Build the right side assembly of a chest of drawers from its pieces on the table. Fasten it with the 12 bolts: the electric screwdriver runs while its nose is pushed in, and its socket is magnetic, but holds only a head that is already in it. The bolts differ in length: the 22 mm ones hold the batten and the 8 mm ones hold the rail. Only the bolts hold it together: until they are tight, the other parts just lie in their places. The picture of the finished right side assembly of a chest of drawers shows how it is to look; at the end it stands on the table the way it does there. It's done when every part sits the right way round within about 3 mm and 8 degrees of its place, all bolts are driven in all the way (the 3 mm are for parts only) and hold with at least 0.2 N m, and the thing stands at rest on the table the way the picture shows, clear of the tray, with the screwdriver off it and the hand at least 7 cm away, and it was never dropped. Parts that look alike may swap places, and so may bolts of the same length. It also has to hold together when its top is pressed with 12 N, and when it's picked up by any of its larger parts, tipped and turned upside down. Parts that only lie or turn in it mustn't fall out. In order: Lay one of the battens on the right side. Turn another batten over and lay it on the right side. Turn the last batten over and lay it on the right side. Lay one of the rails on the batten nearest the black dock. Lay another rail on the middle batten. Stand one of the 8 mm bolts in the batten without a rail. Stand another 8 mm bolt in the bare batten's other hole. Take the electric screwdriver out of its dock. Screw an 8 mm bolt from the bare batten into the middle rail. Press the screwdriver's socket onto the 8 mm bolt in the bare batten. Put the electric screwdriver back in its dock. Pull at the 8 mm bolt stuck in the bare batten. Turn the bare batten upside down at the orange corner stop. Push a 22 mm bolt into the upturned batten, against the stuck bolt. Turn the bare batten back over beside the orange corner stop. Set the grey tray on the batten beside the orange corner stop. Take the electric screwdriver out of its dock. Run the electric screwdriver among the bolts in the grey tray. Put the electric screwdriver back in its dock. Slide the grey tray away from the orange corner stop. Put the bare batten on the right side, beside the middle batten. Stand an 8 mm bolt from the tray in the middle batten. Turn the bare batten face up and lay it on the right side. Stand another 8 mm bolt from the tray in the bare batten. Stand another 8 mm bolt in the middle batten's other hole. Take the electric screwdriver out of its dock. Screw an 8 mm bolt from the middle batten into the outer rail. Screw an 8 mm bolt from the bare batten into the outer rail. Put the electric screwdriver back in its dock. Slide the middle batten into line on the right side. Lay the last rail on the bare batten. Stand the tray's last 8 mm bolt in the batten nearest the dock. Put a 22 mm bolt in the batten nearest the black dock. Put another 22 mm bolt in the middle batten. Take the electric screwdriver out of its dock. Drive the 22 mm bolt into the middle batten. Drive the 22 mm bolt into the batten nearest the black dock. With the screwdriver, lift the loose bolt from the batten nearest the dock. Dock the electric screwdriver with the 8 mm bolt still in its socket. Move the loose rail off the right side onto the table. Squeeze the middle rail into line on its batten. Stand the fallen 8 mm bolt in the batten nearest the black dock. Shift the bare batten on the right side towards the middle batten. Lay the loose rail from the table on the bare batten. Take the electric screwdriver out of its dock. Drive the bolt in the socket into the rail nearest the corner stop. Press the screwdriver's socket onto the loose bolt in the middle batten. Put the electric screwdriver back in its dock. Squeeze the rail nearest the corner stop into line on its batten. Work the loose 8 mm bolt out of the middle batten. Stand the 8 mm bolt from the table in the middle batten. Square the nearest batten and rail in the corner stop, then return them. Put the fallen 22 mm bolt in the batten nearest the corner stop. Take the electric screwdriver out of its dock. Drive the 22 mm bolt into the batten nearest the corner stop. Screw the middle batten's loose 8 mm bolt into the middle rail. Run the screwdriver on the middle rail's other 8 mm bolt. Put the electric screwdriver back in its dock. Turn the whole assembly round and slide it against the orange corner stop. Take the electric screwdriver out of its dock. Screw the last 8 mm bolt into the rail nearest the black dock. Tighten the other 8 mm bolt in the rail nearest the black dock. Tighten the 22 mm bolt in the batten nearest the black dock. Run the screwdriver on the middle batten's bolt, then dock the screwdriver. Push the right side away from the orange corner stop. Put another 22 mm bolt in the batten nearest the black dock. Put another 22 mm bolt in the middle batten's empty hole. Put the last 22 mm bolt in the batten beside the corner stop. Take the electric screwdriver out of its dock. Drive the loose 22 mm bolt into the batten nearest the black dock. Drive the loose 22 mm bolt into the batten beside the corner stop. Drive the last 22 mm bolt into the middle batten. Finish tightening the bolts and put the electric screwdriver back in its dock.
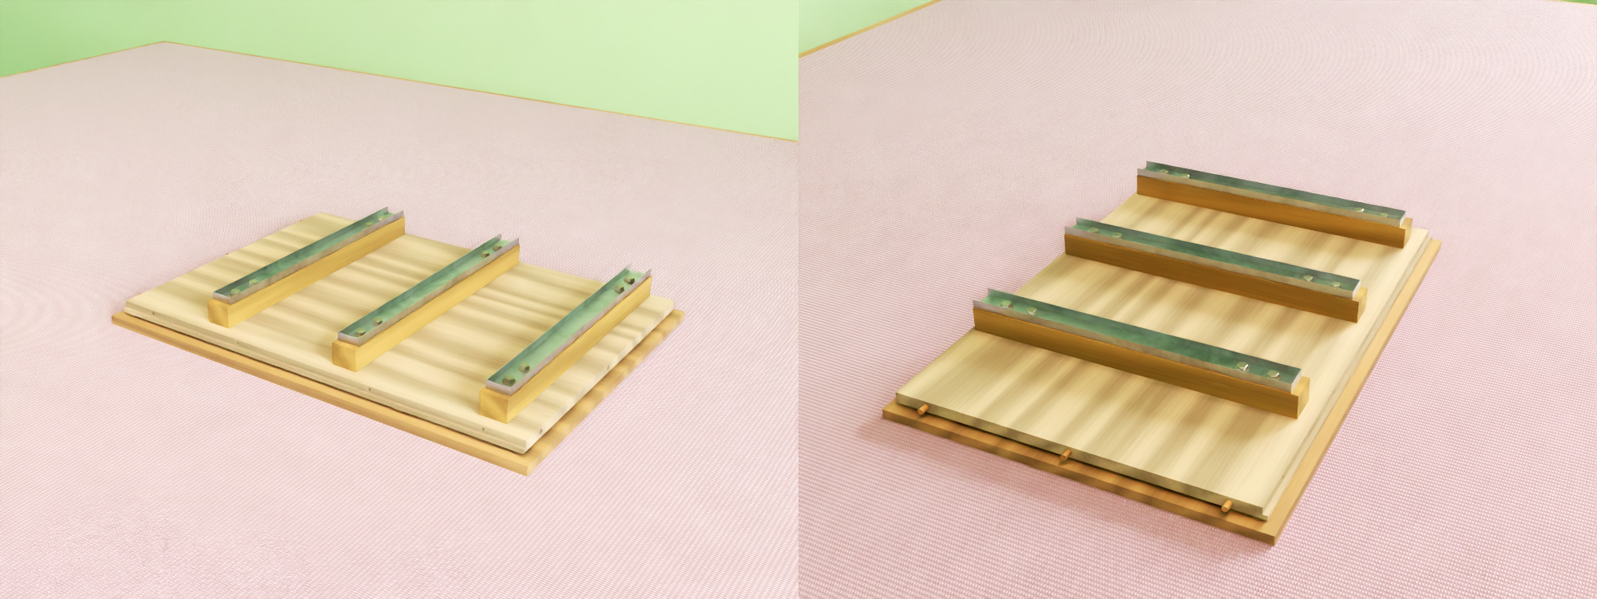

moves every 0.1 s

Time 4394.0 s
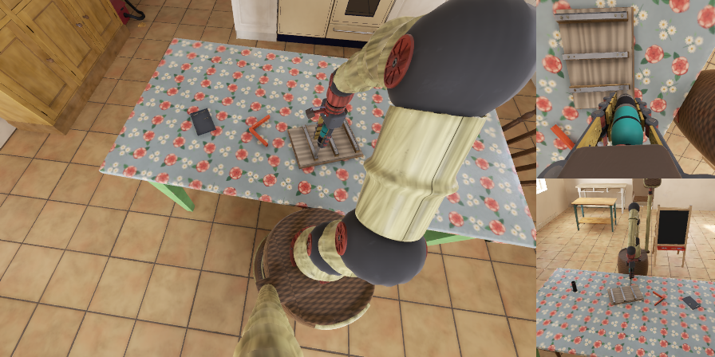C566 R554675369500600498523498403034e545535295

hold
hold
hold
hold
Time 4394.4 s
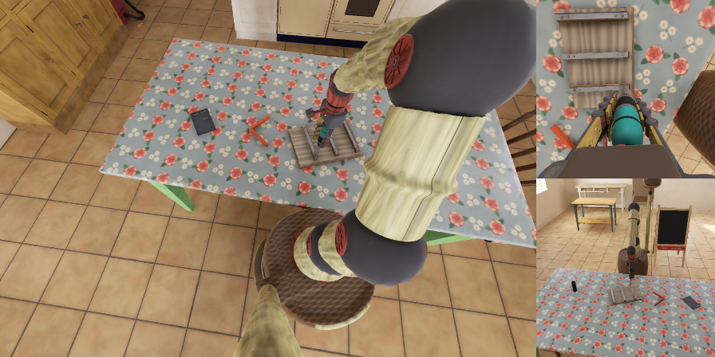C566 R554675369500600498523498403034e545535295

hold
hold
hold
hold
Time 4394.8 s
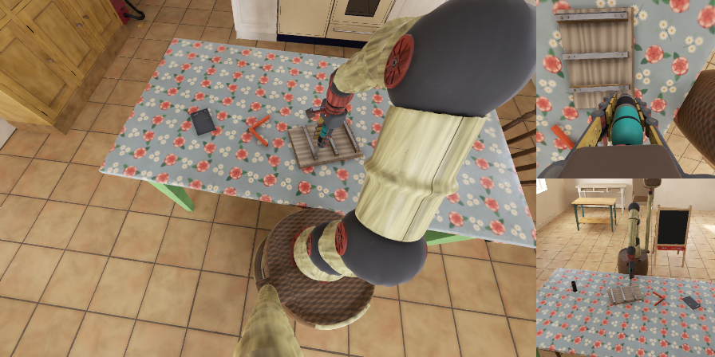C566 R554675369500600498523498403034e545535295

hold
hold
hold
hold
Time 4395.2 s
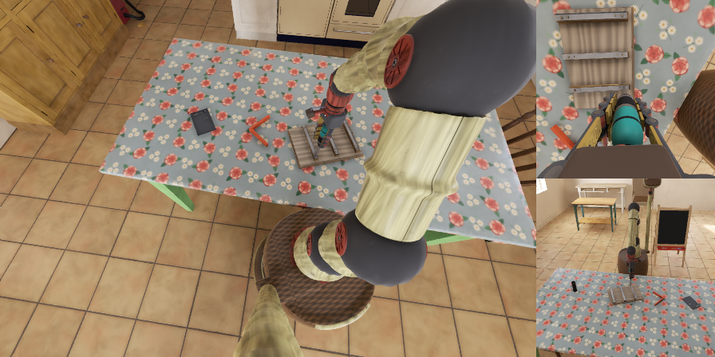C566 R554675369500600498523498403034e545535295

hold
hold
hold
hold
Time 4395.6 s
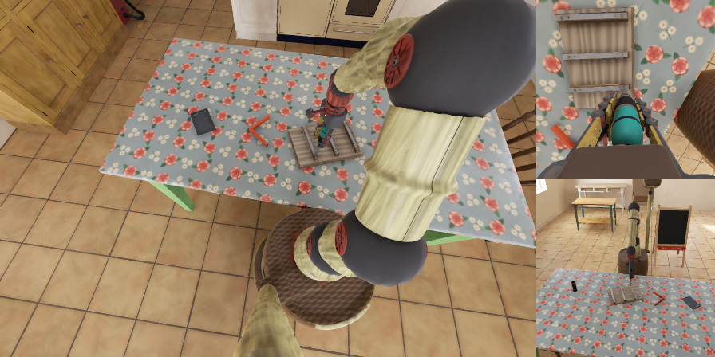C566 R554675369500600498523498403034e545535295

hold
hold
hold
hold
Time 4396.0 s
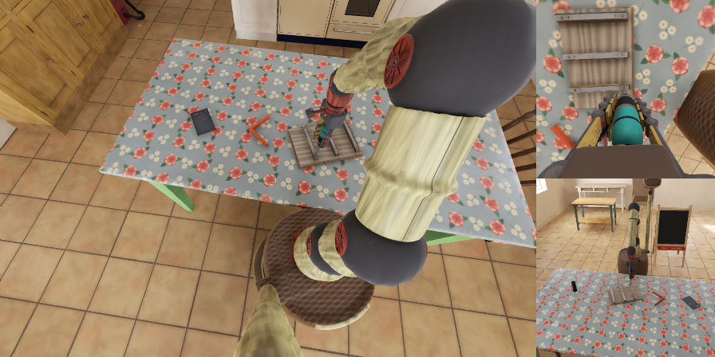C566 R554675369500600498523498403034e545535295

hold
hold
R500502498
hold
